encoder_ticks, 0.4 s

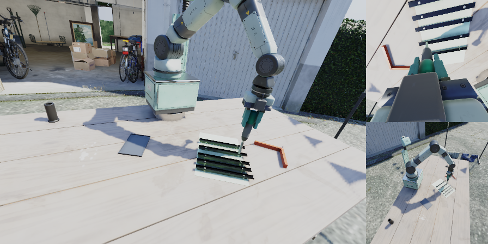R joints -23 43 -4 99 3 39 53, 473 142 167, 0 -1 -100, -57 -82 1, 34. Camera 861 -373 451, -77 43 -47, 43 90 11
1789,2537,2008,3174,2079,2488,2647,34

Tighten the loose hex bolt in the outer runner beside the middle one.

1789,2542,2008,3178,2080,2478,2648,0
